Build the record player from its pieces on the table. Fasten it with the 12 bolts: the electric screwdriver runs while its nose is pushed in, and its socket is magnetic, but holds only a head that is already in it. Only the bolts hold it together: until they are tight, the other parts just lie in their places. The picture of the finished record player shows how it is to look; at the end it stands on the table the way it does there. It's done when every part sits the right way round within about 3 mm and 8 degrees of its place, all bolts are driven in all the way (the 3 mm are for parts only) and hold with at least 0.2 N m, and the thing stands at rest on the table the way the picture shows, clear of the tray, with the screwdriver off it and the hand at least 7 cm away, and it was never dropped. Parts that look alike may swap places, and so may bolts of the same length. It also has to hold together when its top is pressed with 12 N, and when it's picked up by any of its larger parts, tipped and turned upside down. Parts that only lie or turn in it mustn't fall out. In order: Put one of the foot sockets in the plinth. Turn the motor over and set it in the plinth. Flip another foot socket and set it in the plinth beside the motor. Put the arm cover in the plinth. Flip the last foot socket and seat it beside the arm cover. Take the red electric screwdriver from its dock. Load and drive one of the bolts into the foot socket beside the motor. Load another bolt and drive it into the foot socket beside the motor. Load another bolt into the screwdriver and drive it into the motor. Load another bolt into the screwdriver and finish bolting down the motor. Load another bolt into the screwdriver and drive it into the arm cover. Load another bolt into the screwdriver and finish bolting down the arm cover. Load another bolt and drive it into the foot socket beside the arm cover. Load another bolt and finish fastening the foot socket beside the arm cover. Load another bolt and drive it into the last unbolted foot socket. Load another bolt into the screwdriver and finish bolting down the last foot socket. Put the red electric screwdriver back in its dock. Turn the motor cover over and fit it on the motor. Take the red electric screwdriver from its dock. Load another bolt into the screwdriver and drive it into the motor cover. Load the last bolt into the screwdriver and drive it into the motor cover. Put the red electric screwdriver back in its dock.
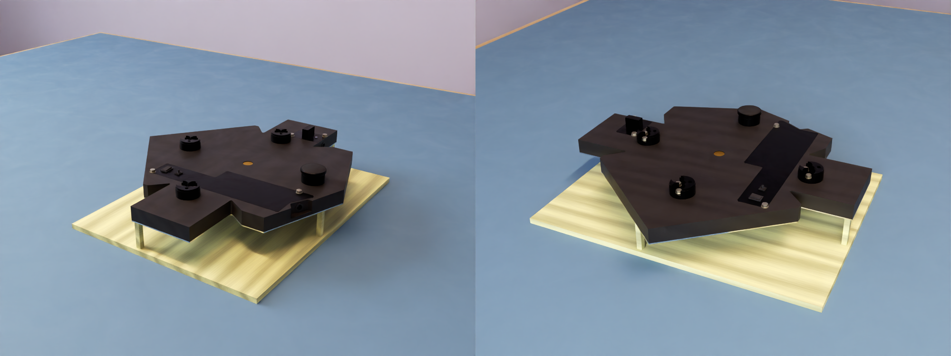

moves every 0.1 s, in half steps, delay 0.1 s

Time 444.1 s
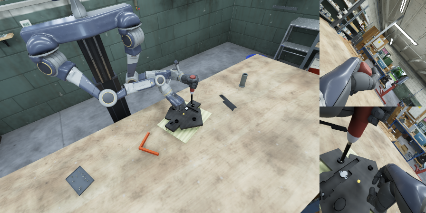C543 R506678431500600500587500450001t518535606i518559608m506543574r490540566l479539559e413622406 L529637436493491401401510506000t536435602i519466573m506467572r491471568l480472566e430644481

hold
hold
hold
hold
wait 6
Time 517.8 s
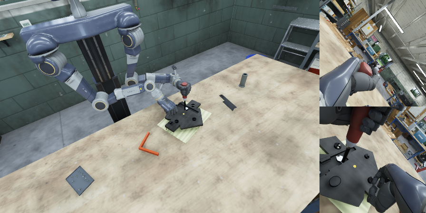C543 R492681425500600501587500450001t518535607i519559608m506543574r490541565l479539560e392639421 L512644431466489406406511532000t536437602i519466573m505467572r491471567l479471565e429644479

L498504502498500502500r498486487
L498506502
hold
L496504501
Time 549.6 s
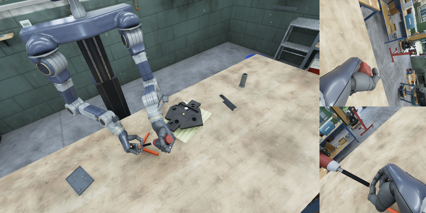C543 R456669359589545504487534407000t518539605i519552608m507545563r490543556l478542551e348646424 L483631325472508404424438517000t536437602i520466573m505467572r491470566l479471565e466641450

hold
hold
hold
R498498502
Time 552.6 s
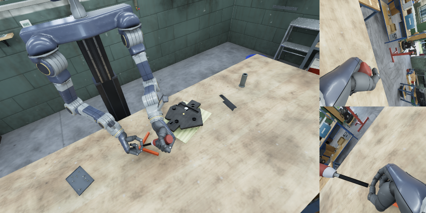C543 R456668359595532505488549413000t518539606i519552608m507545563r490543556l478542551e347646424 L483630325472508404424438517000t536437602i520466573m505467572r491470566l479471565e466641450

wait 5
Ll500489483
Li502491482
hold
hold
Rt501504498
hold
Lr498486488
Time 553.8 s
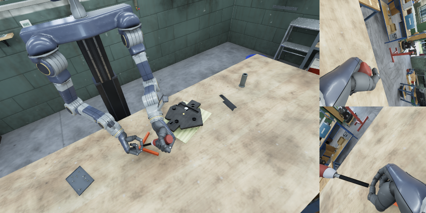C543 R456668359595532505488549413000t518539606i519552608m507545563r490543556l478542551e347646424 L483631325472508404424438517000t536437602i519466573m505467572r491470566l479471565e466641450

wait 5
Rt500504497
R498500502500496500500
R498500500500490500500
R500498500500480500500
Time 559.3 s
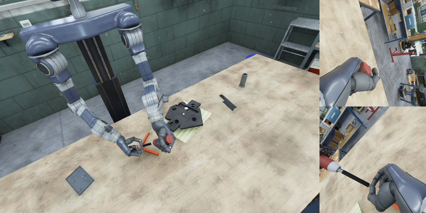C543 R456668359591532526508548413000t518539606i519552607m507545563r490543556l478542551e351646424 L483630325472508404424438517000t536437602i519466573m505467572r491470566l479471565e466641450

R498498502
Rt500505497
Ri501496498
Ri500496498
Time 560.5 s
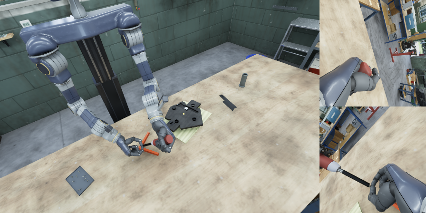C543 R456668359591532526508548413000t517539605i519552608m507545563r490543556l478542551e351646424 L483631325472508404424438517000t536437602i520466573m506467572r491470566l479471565e466641450

Lr498486488
hold
hold
Lm500488484
hold
Li503491482r499486488
R500498502t501505498
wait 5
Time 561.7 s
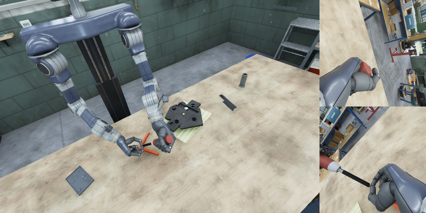C543 R456668359591532526508548413000t517540606i519552608m507545563r490543556l478542551e351646424 L483630325472508404424438517000t536437602i520466573m506467572r491470566l479471565e466641450

hold
hold
hold
hold
Li502491483
hold
hold
hold
hold
hold
Lm500488484
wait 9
Lr498486489
hold
hold
hold
hold
hold
hold
Lr499486488
hold
hold
hold
hold
hold
R502496500
hold
R502496500
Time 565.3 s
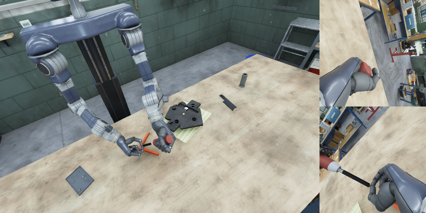C543 R457668359591532526508549413000t517539606i519552608m507545563r490543556l478542551e352646424 L483630325472508404424438517000t536437602i520466573m505467572r491470566l479471565e466641449

hold
hold
R500496502
hold
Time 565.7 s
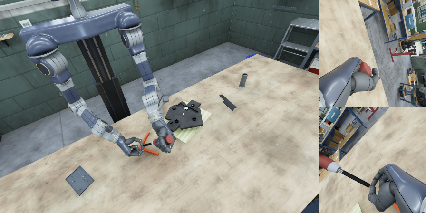C543 R457668358591532526508549413000t517539606i519552608m507545563r490543556l478542551e352646424 L483630325472508404424438517000t536437602i520466573m505467572r491470566l479471565e466641449

Rt502505497
hold
hold
hold
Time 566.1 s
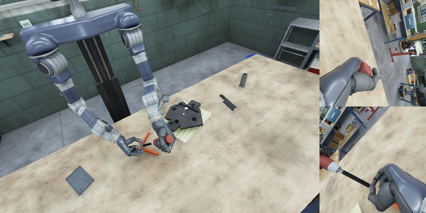C543 R457668358591532526508549413000t517539606i519552608m507545563r490543556l478542551e352646424 L483630325472508404424438517000t536437602i520466573m505467572r491470566l479471565e466641449

hold
hold
Ll500489483
hold
R498498502
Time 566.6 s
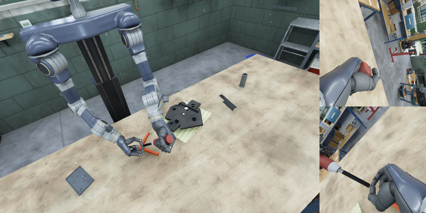C543 R457668358591532526508549413000t517539606i519552608m507545563r490543556l478542551e352646424 L483630325472508404424438517000t536437602i520466573m505467572r491470566l479471565e466641449

Rt501505498
R497500505
hold
hold
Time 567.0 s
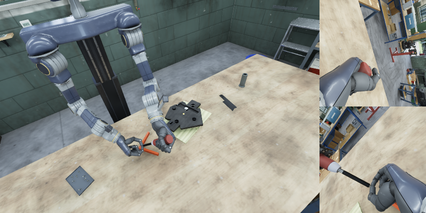C543 R456668359591532526508548413000t518539606i519552608m507545563r490543556l478542551e351646424 L483631325472508404424438517000t536437602i520466573m505467572r491470566l479471565e466641450

Ll500490483
hold
hold
hold
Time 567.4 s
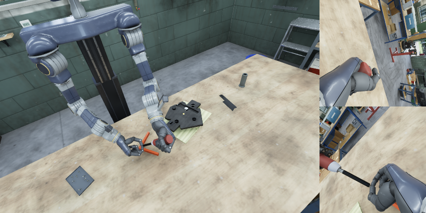C543 R456668359591532526508548413000t518540606i519552608m507545563r490543556l478542551e351646424 L483631325472508404424438517000t536437602i520466573m505467572r491470566l479471565e466641450

hold
hold
hold
Ll499490483
hold
Lr498486488
Li502491482
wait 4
R496500503 Ll500490483
R493506505
R487512510
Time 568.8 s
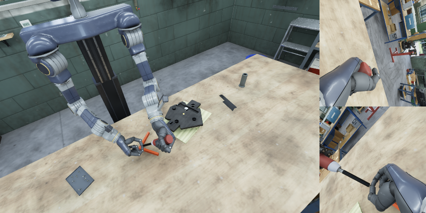C543 R456668359591532526508548413000t518540606i519552608m507545563r490543556l478542551e351646424 L483631325472508404424438517000t536437602i519466573m505467572r491470566l478471565e466641450

R482522515
R474528516
R468538519e458492502
R467540521
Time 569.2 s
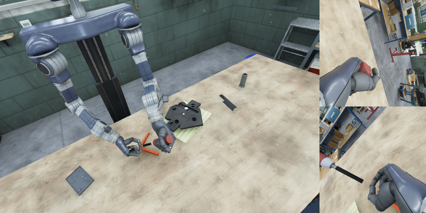C543 R452673362591532526508548413000t518540606i519552608m507545563r490543556l478542551e343645425 L483630325472508404424438517000t536437602i519466573m505467572r491470566l479471565e466641450

R467534521t501505497
R472526516
R482518513
R491510507
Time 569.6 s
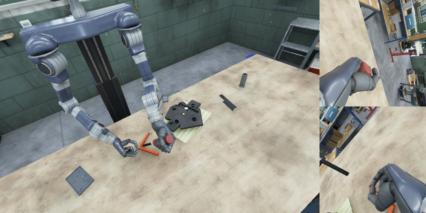C543 R445681365591532526508548413000t518540606i519552608m507545563r490543556l478542551e336643426 L483630325472508404424438517000t536437602i519466573m505467572r491470566l479471565e466641450

R497504505
R498500502
hold
hold
hold
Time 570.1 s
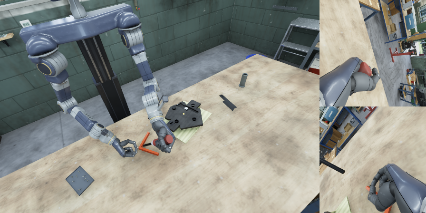C543 R444682366591532526508548413000t518540606i519552608m507545563r490543556l478542551e336643426 L483630325472508404424438517000t536437602i519466573m505467572r491470566l479471565e466641450

Lr499486489
hold
hold
hold
Lr499486488
Li502491483
hold
hold
Ll501490482
hold
hold
hold
Ll500490482
Lr498486488
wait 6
Ll499490483
hold
R504494499
R508488497502502498500
R517476491504506497500
R525466488504506499500
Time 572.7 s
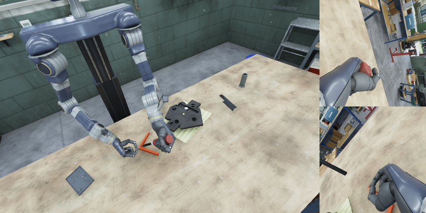C543 R447679364592530525507550414000t518540606i519552608m507545563r490543556l478542551e338644426 L483631325472508404424438517000t536437602i519466573m505467572r491470566l478471565e466641450

R532460483504506499500
R533458479504508499500
R529464480
R522474487502504500500
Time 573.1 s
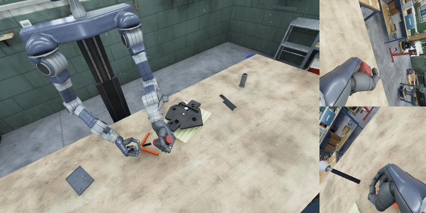C543 R454671360593529522503552415000t518540606i519552608m507545563r490543556l478542551e347646425 L483631325472508404424438517000t536437602i519466573m505467572r491470566l478471565e466641450

R513482492
R508488499
R502492500
Ll500490482
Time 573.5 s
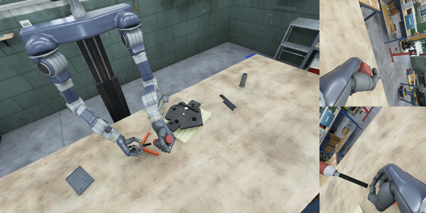C543 R456668358593529521502553415000t518540606i519552608m507545563r490543556l478542551e349646424 L483630325472508404424438517000t536437602i519466573m505467572r491470566l478471565e466641450

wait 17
Lr499486489
hold
hold
Lm500489484
hold
Ll501489482
hold
R501498504
R503496506
R503494506 Lr498486488l500490482
hold
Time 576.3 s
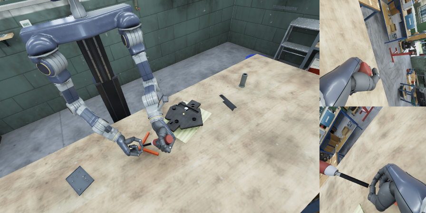C543 R456668359593529521502553415000t518540606i519552608m507545563r490543556l478542551e350646424 L483631325472508404424438517000t536437602i519466573m505467572r491470567l479471565e466641450

hold
Ll499490483
hold
hold
hold
hold
hold
Li503491482
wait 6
Lr499486488
R496498503
hold
hold
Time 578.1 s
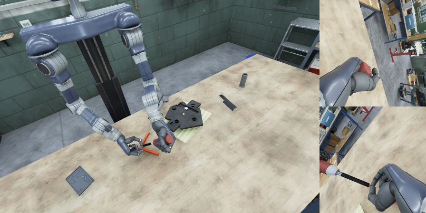C543 R456667359593529521502553415000t518540606i519552608m507545563r490543556l478542551e349646424 L483630325472508404424438517000t536437602i520466573m505467572r491470566l479471565e466641450

hold
Li502491483
hold
hold
hold
Ll500490482
hold
hold
hold
hold
hold
hold
hold
hold
hold
hold
R500498502 Lm501489484
hold
hold
Lr498486489
R498498502
hold
hold
hold
Lr498486488
hold
Lm500489484
hold
hold
hold
hold
Lr499486488
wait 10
Ll500489483
hold
hold
hold
hold
Lm500489484
hold
hold
hold
Lr498486489
Ll500490483
R500498502 Li502491482
R502496500
R502494500
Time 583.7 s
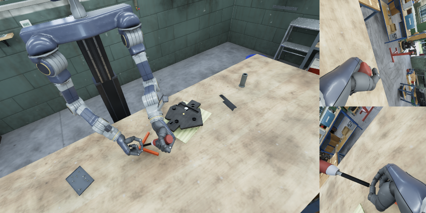C543 R456667359593529521502553415000t518540606i519552608m507545563r490543556l478542551e350646424 L483630325472508404424438517000t536437602i519466573m505467572r491470566l479471565e466641450

hold
hold
Lr499486488
Rt502505497
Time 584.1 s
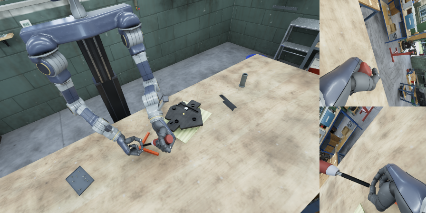C543 R456667359593529521502553415000t517540606i519552608m507545563r490543556l478542551e350646424 L483630325472508404424437517000t536437602i519466573m505467572r491470566l479471565e466641449

hold
hold
hold
Ll499490483
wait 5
R497500505
R495502505
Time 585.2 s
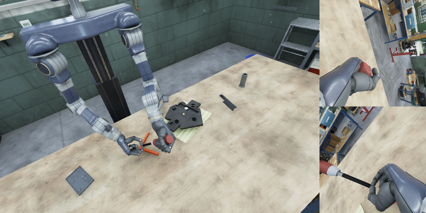C543 R457667359593529521502553415000t518539606i519552608m507545563r490543556l478542551e350646424 L483630325472508404424437517000t536437602i519466573m505467572r491470566l478471565e466641449

R493506505 Ll500490483
hold
R495504505500500500500t500505497
R496502503
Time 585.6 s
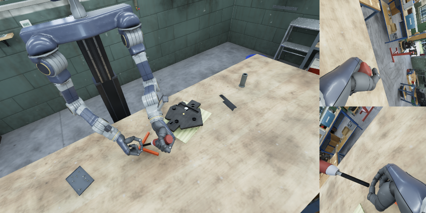C543 R456668359594529521502553415000t519539606i519552608m507545563r490543556l478542551e349646424 L483631326472508404424437517000t536437602i519466573m505467572r491470566l479471565e466641450

hold
hold
hold
hold
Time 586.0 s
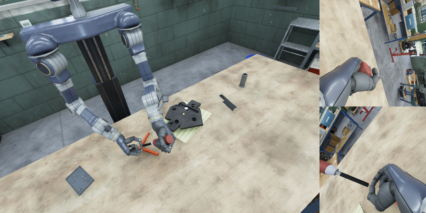C543 R456668359593529521502553415000t519539606i519552608m507545563r490543556l478542551e349646424 L483631325472508404424437517000t536437602i519466573m505467572r491470566l479471565e466641450

hold
hold
hold
Li502491483
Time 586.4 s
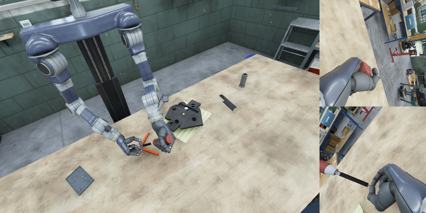C543 R456668359593529521502553415000t518539606i519552608m507545563r490543556l478542551e349646424 L483630325472508404424437517000t536437602i519466573m505467572r491470566l479471565e466641449

hold
hold
hold
hold
hold
hold
hold
hold
hold
hold
Rt500505497
hold
hold
Ll501489482
hold
Lr498486488
hold
hold
Ll500490482
hold
Ll499490483
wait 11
Lr499486489
Ri501496498
Rt500502499i500498499
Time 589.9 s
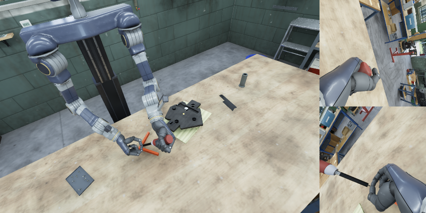C543 R456668359593529521502553415000t518539606i519552608m507545563r490543556l478542551e349646424 L483630325472508404424437517000t536437602i519466573m505467572r491470566l479471565e466641449

R499500504t500499500i500501500 L501498504
R499502504t500498500i500502500 L503496504
R497502505t500496500i499504500 L504494501
R491502505t500496500i499507500m500500502r500499502l500499501 L504490501
